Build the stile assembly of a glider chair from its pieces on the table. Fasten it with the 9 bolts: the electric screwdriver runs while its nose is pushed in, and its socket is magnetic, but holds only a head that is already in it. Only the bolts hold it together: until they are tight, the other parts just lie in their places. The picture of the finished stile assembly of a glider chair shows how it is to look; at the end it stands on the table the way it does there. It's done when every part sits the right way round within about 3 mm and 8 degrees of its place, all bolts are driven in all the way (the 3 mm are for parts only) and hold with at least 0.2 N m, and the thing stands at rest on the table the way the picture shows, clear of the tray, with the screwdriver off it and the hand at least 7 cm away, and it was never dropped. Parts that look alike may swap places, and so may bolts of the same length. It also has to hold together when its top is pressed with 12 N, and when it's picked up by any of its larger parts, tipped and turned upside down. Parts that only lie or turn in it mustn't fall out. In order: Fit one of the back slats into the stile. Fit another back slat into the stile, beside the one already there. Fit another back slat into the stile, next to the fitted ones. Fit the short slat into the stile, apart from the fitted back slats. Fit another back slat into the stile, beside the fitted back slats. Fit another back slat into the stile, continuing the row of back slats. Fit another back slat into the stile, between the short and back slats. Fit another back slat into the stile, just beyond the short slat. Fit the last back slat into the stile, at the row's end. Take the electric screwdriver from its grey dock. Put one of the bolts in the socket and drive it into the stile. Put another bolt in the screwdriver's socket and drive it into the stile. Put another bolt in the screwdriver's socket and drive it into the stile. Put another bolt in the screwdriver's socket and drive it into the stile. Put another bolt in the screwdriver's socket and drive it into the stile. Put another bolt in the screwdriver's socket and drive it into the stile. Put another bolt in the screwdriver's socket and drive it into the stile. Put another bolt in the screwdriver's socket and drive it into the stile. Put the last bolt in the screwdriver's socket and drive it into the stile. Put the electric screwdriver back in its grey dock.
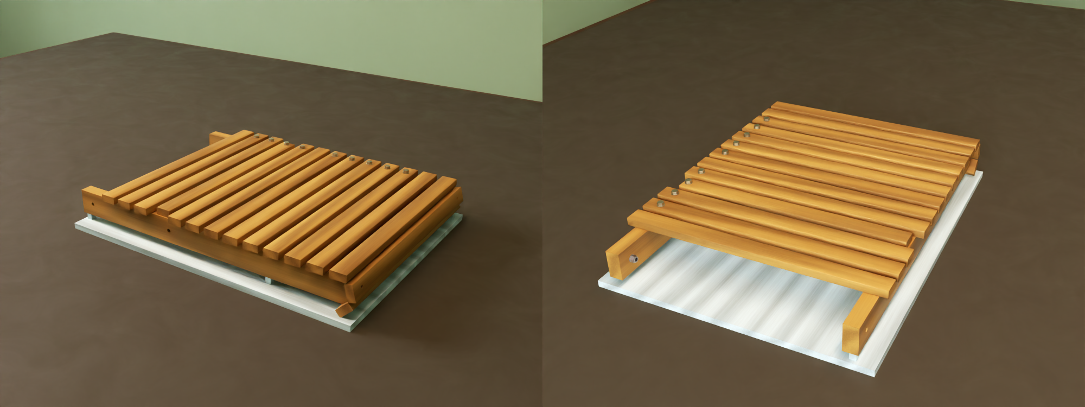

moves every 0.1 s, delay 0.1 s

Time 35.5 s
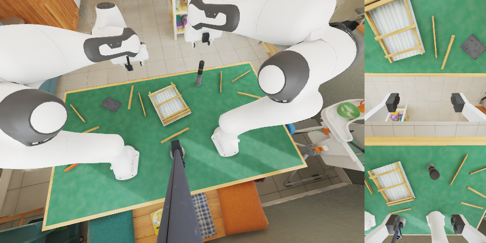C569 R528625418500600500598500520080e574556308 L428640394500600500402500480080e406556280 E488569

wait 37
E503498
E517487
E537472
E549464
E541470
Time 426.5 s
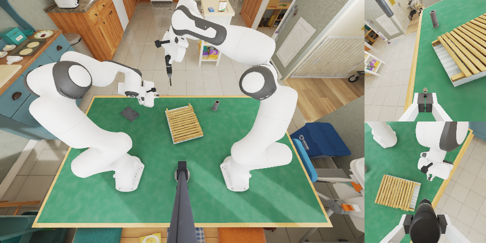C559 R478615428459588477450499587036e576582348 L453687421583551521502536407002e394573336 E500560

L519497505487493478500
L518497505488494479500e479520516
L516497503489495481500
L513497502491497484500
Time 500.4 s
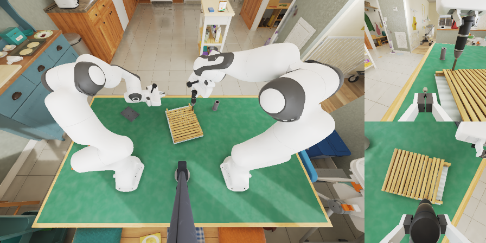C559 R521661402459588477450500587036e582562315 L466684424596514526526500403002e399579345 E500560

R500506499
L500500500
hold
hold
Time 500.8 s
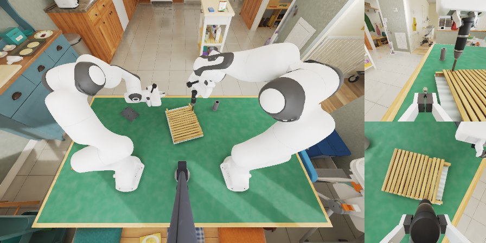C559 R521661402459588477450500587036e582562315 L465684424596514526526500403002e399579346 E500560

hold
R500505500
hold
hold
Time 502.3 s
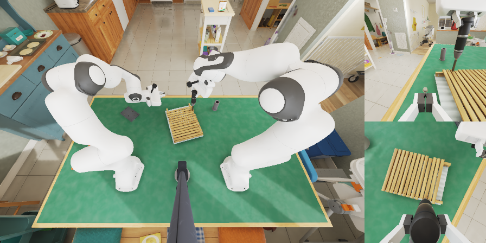C559 R521661402459588476450500587036e582562315 L466684424596514526526500403002e399579346 E500560

R498501501499500499500
R497500504497500498500
R495501508495500498500
R494502511494500497500
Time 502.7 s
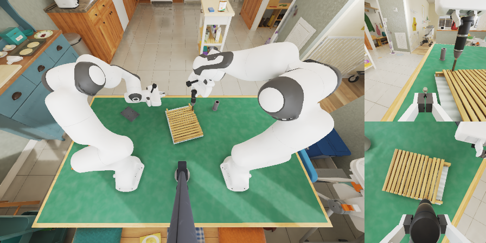C559 R521661403460588475450502587036e581562317 L466684424596514526526500403002e399579346 E500560

R493503512493500496500
R493504512493501496500
R493504512493501496500
R493504512493500496500
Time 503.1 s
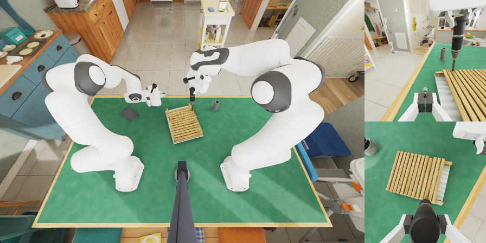C559 R517661408466587466451514586036e580566326 L466684424596514526526500403002e399579346 E500560

R493505512492500496500
R493506513492500496500
R493506512492500496500
R493506510494501497500
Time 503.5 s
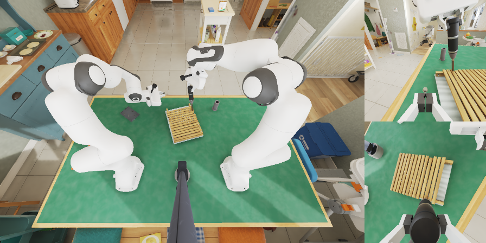C559 R514662414472585456452527583036e578573337 L466684424596514526526500403002e399579346 E500560

R495505508495501498500
R496504505497500499500
R498502502498500500500
R499500500
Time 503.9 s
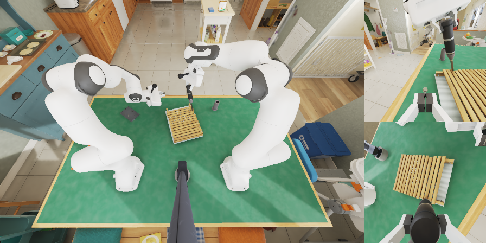C559 R512664418475583449453536581036e576579344 L466684424596514526526500403002e399579346 E500560

R500498499
R500495500
R499490500
R495483501500500501500
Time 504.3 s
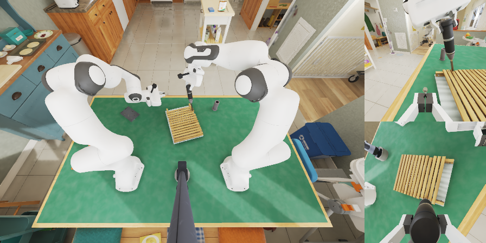C559 R512663418475583449453536581036e576578344 L465684424596514526526500403002e399579346 E500560

R489476502502500502500
R480471503504500503500
R470467505506500504500
R462466505507500504500
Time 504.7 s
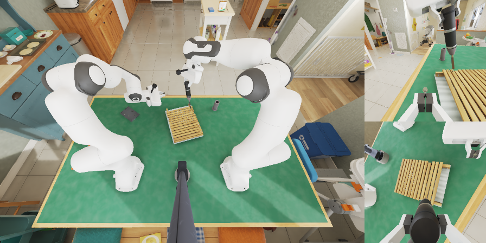C559 R507654418473583452452532582036e576577342 L466684424596514526526500403002e399579346 E500560

R458467505507500504500
R456468505507500504500
R458469505507500505500
R458468505508500505500
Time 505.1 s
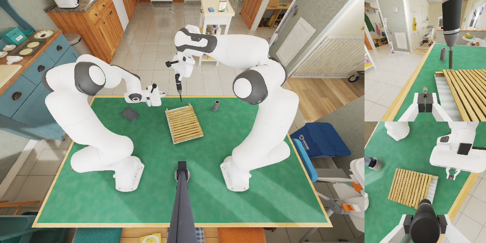C559 R490641421468586461451520585036e571578342 L466684424596514526526500403002e399579346 E500560

R458467506508501505500
R461470505507500504500
R465473504507500504500
R472480503506500504500
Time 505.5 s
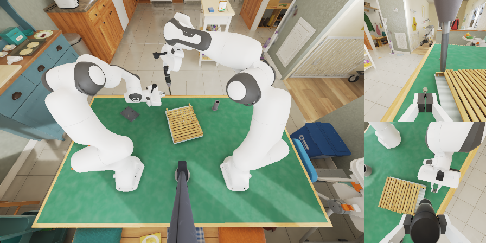C559 R473627423463588470450508586036e565581343 L466684424596514526526500403002e399579346 E500560

R482492502504500503500
R492503502
R497507500
R500505500
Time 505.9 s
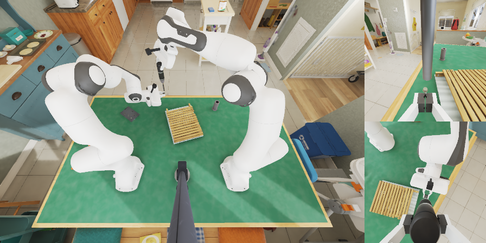C559 R464623424459588476450501586036e562584344 L465684424596514526526500403002e399579346 E500560

hold
R501499501501501500500
hold
hold
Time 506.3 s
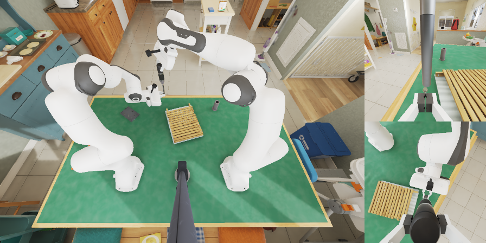C559 R464625424459588476450500587036e562583344 L466684424596514526526500403002e399579346 E500560

hold
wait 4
R500500500
R501501500
R501504501
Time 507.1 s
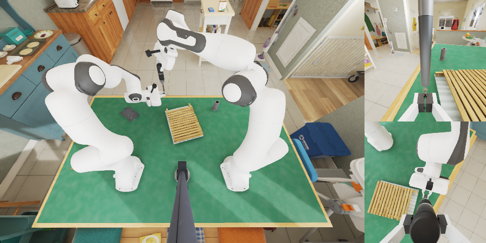C559 R464625424459588477450500587036e562583343 L466684424596514526526500403002e399579346 E500560

R501505501
R501505501
R501504501
R501503500
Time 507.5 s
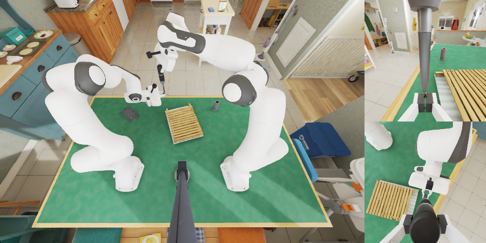C559 R464628424459588477451500587036e562583344 L466684424596514526526500403002e399579346 E500560

R500503500
R500503500
R500505500
R501506500
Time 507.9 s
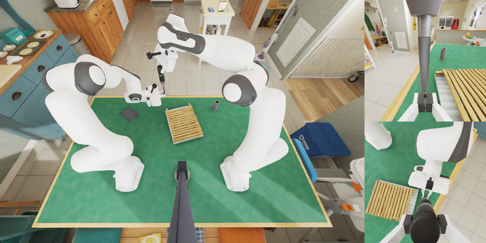C559 R464629424459588477451500587036e562583344 L465684424596514526526499403002e399579346 E500560

R500506500
R500507500
R500507500
R500507500
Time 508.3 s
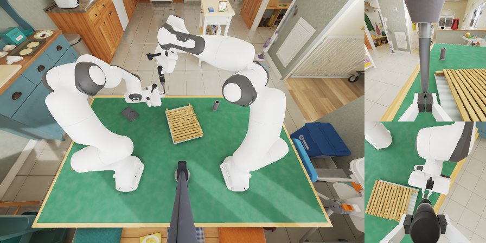C559 R465630424459588477451500587036e562583344 L465685424596514526526500403002e399579346 E500560

hold
hold
hold
R500502500
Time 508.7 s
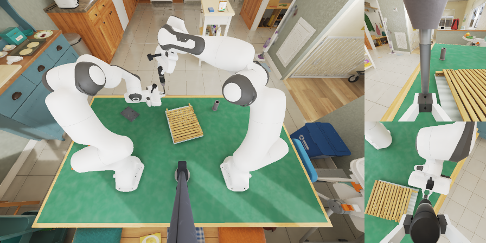C559 R465631424459588477451500587036e562583344 L465684424596514525526500403000e399579346 E500560

R499500499
R499499500
R500499500500500500500 L500500500
hold
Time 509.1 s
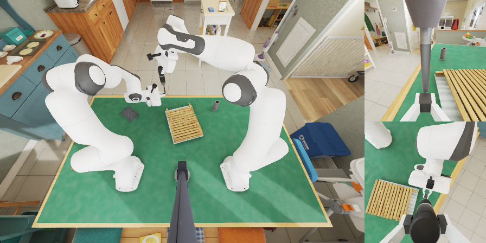C559 R465630424460589477451500587036e562583344 L465684424596514525526500403000e399579346 E500560

hold
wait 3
L500499500500500500514
L500499500500500500512
hold
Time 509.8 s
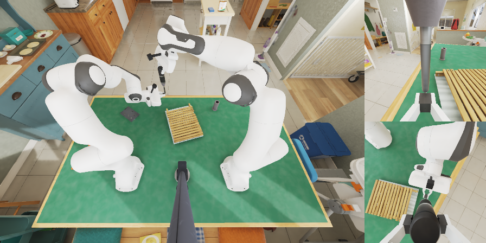C559 R465631424460589477451500587036e562583344 L465684424596514526526500403000e399579346 E500560

hold
hold
hold
R500495500
